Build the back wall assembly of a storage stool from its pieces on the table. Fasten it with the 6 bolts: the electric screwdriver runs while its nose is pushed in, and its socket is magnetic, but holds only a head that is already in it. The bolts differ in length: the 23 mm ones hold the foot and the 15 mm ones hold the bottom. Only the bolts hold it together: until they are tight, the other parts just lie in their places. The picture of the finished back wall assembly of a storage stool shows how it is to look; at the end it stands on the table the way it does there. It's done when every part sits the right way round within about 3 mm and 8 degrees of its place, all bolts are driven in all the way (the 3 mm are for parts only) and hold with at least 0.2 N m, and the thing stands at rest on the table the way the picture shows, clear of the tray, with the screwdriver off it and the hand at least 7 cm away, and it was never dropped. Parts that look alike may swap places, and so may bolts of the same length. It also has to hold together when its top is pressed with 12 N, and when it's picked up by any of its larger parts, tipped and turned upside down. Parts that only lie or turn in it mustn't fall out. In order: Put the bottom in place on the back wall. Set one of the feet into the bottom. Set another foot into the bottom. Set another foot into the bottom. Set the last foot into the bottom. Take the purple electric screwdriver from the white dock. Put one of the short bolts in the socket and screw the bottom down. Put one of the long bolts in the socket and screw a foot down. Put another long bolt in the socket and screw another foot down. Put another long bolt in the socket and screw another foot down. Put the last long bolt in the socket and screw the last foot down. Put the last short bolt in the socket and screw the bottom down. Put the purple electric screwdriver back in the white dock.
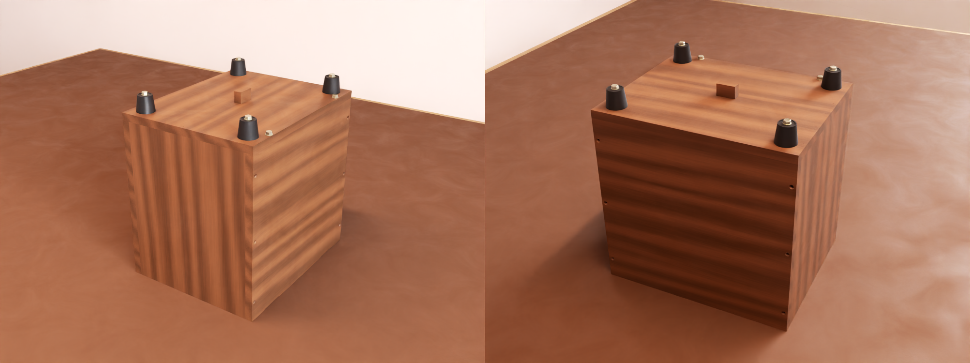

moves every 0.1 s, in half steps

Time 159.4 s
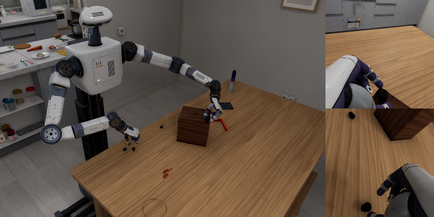C532 R460753553500600500595500531019t515523625i515571625m506544574r490540566l479539560e364705506 L572719570443571458441500581016t515475624i515431626m507456574r490460566l478461559e527673664

R502482499 L502476499
R500486500 L503470505498500501500
R499494498 L502464517497500504500
R502504499 L502464535497500506500
R502512499 L505468552494500510500
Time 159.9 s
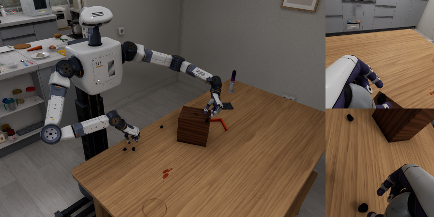C532 R460751553500600500595500531019t515523625i515571625m506544574r490540566l479539560e365704505 L572711572441569457441500581016t515475624i515431626m507456574r490460566l478461559e527670667

R500516500 L508476571490500512500
R500516500 L509482586488500515500
R500510500 L511488594489500517500
L511490598487500518500
R500502500 L511490598487502518500e491492530
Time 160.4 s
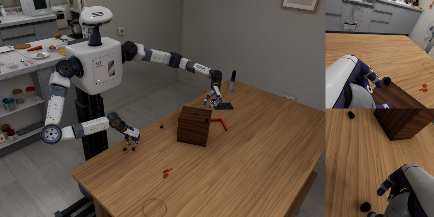C532 R461754553500600500595500531019t515523625i515571625m506544574r490540566l479539560e365705506 L574707591435558452441500581016t515475624i515431626m507456574r490460566l478461559e523669678

Re504494495 L512488600487502518500
L513488599487500518500e490510515
L510490596489500517500
L506494589490500516500e491524500
L506490576490502515500
